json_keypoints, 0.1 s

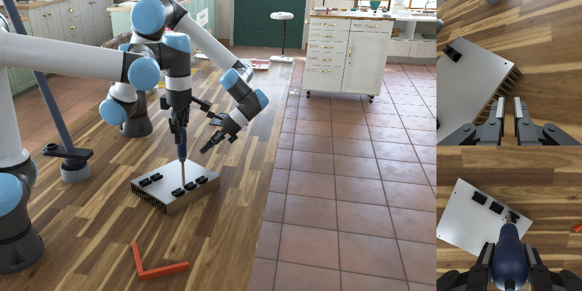R 447 -84 259, 0 -2 -100, 0 -100 2, 34. L 458 170 84, -66 -41 -63, -14 89 -43, 11. Camera 802 -1122 781, -20 87 -46, 97 22 0
{"right": {"points": [446.8, -81.9, 379.3, 446.7, -56.9, 258.8, 446.7, -110.9, 259.7]}, "left": {"points": [537.6, 219.1, 159.1, 456.1, 183.1, 77.2, 460.5, 155.9, 90.5]}}

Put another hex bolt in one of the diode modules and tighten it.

{"right": {"points": [447.1, -81.4, 380.2, 446.8, -61.7, 259.8, 446.8, -105.9, 260.6]}, "left": {"points": [525.2, 267.7, 167.6, 452.9, 236.2, 75.8, 453.0, 209.2, 90.1]}}
